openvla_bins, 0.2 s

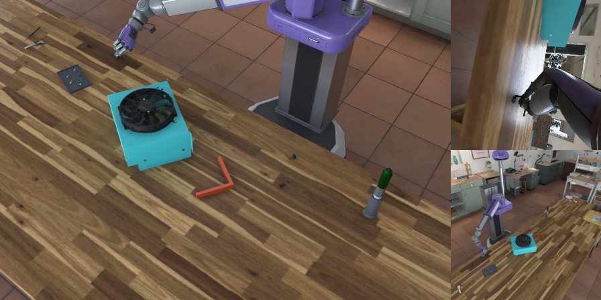R -464 -411 2044, -76 47 44, 11 77 -63, 0, tips 16 44 121, 17 52 120, 6 37 85, -8 30 74, -17 31 65. Base. Camera 1344, 0 -63 -77

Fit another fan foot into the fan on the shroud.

128 123 122 128 128 128 0 128 129 128 128 126 127 128 128 127 128 128 127 128 127 126 128 128 128
